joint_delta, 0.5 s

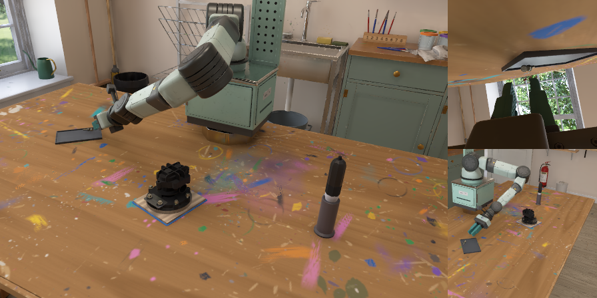R joints -23 95 -52 122 -17 -2 -46, 241 -377 46, -23 -84 -49, 96 -27 0, 21. Camera 1057 463 545, -80 -37 -47, -43 90 3

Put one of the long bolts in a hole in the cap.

R522518485497513462512494
